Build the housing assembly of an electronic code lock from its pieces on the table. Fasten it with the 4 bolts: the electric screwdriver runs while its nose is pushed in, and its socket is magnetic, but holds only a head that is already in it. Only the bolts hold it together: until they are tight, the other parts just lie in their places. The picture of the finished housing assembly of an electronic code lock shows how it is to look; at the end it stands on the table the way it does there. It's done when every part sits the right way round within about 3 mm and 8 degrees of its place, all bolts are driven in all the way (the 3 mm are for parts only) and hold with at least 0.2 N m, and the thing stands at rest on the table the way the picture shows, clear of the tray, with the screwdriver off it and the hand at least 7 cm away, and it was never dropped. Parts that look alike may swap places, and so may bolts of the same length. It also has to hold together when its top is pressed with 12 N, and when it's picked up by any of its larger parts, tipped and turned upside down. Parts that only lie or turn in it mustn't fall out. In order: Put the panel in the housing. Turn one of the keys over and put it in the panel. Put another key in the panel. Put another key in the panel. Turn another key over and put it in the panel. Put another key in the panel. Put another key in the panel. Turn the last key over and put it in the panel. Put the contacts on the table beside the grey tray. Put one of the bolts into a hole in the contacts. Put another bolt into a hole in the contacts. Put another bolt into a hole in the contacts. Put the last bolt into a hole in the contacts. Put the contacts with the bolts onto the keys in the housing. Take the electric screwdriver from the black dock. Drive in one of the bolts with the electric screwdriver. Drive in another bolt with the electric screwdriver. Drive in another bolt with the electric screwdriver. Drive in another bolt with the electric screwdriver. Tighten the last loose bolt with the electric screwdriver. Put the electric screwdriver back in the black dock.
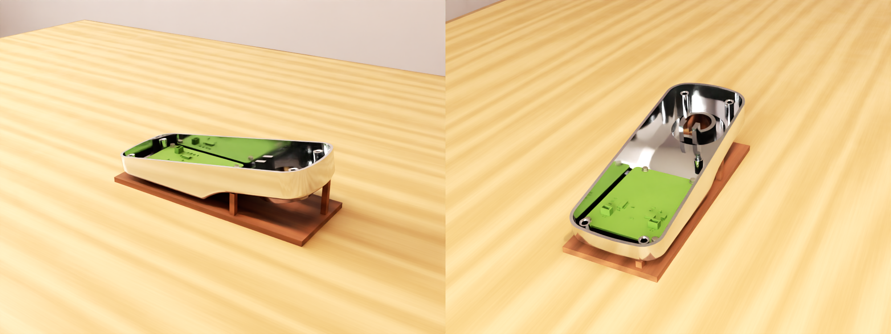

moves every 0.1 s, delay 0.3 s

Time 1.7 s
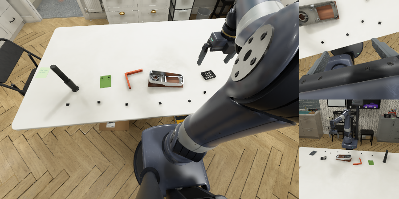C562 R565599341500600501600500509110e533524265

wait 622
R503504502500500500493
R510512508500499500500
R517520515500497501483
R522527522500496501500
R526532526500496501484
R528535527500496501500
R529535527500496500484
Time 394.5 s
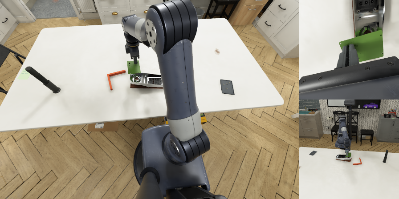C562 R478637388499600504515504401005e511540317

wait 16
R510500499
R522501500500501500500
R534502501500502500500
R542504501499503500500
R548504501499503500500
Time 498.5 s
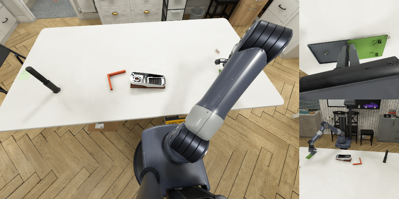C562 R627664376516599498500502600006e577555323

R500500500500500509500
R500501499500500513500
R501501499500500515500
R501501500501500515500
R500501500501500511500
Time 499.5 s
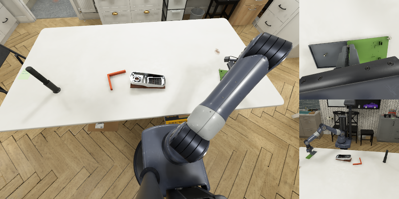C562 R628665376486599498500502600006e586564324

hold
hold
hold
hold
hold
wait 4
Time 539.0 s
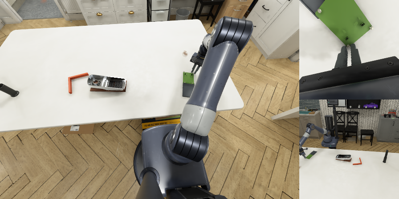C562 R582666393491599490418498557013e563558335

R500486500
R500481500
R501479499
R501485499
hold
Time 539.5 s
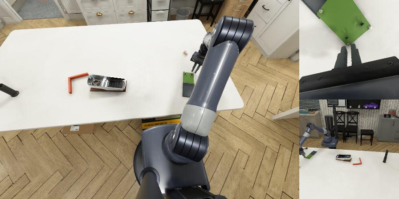C562 R582664393491599490418498557013e563557334

hold
hold
hold
hold
hold
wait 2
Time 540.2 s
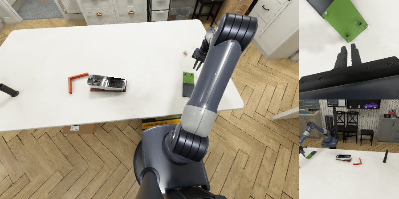C562 R582658393491599490418498557013e562554333

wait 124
R499499499500503499500
R497498497499511498500
R496496496499520496500
R494496495499530494500
R492495494499537494500
R492494493500540494500
R493494493500540493500
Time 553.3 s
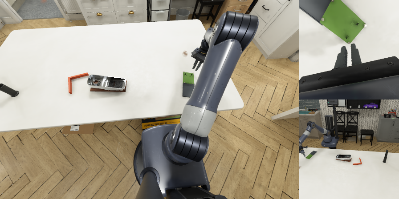C562 R581657392493599490432502573013e561553332

R493495494500539493500
R494499495501534495500
R496507495501523497500
R499512497500511498500
R500509499
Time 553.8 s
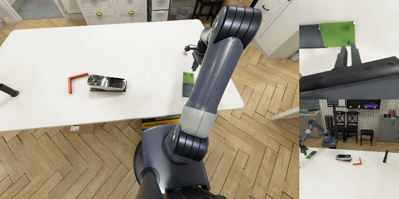C562 R577655389499600494500506600013e557547328

R500503499500501500500
hold
hold
hold
hold
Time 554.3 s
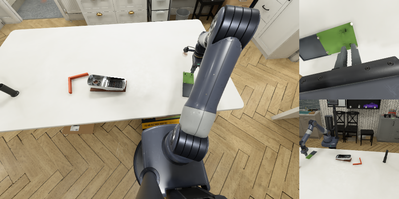C562 R576659388500600494516506599013e557548328

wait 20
R500502499
R500511499
R499520499
R500518500
R500512500
R500505500
hold
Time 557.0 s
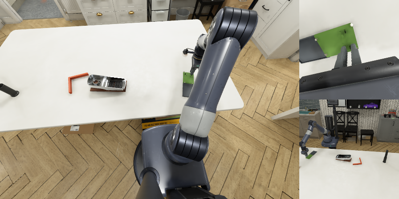C562 R576663388500600494516506599013e557550330

R500499499500500500496
hold
R500499499500500500497
hold
R500500499500500500497
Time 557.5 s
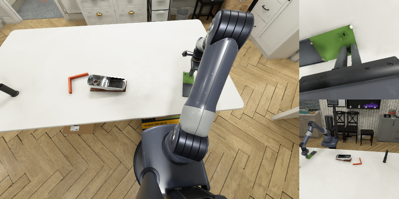C562 R576667388500600494516506599009e558552332

hold
hold
R500499500500500500504
hold
hold
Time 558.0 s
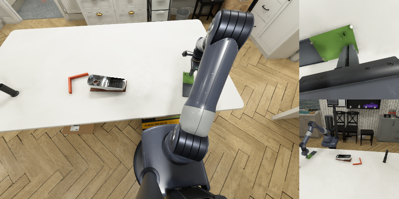C562 R576667388500600494516506599005e558552332

R500500499
hold
hold
hold
hold
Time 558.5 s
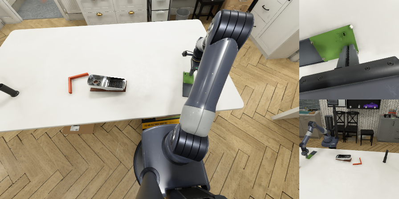C562 R576667388500600494516506599005e558552332

hold
hold
hold
hold
hold
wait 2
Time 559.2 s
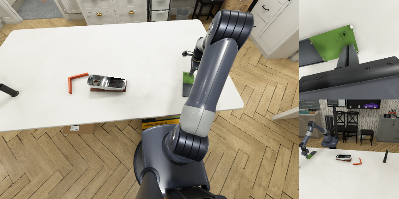C562 R576667388500600494516506599005e558552332

hold
hold
hold
hold
hold
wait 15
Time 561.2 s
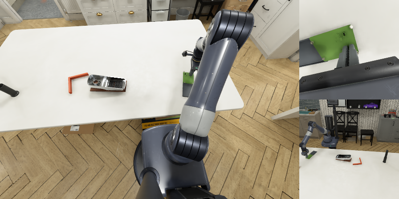C562 R576667388500600494516506599005e558552332

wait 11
R499498499
R496489499500501500500
R491480498501503500500
R478480494501507500500
R466487491500511499500
R459492490500514499500
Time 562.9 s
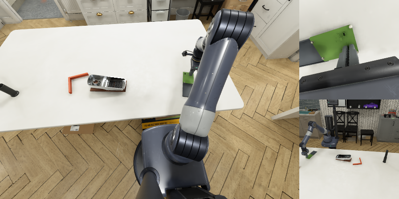C562 R575665388500600494517506598005e557551331

R459494489500514499500
R459495490500514500500
R458495491501514500500
R459495491501514499500
R458495490500514499500
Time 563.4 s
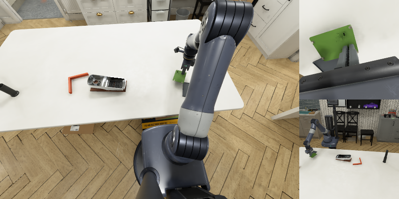C562 R558658384500600495537505593005e547543325

R458494489500514500500
R460494488500513500500
R460495490501513500500
R458496490501514500500
R458495491500514500500
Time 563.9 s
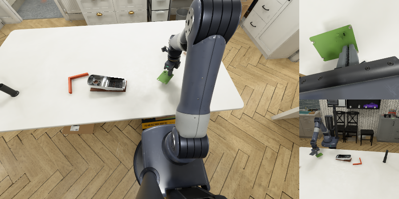C562 R534656379500600496560503580005e536539321

R459494491500514500500
R458495491500514500500
R459495491501514500500
R459495491501514500500
R458495491501514500500
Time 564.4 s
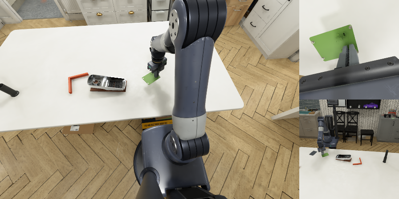C562 R511653374500600497579502561005e526537316

R459496490500514500500
R460497489500514500500
R460496489501513500500
R459494490501513500500
R460494491500514500500
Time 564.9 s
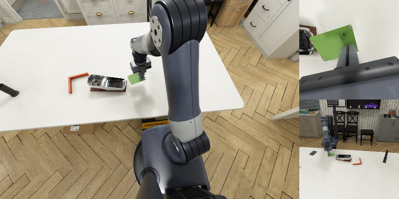C562 R488651369500600498593501538005e516537313

R461495491500514500500
R461496491501514500500
R462498491501513500500
R473507493500509501500
R485513496500505501500
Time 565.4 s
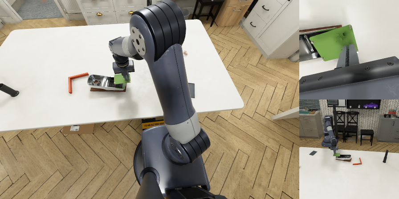C562 R466649363500600499599500513005e506539311

R495510498
hold
hold
hold
hold
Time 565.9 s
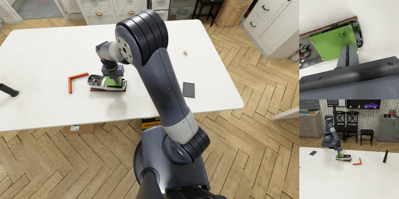C562 R453652361500600499600500498005e498543311

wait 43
R501505500
R501516500
R501521500
R501516500
R501509500
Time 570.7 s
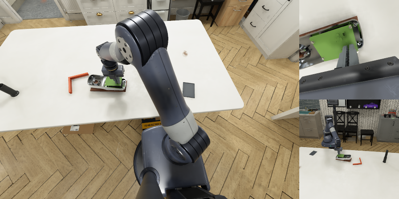C562 R453653361500600499600500498005e498543311

R501503500
hold
hold
hold
hold
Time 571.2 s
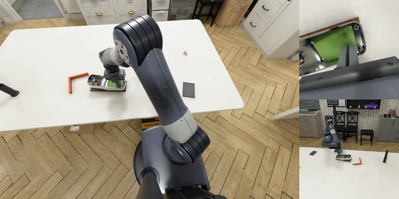C562 R453661361500600499600500498005e496547314

hold
hold
hold
hold
hold
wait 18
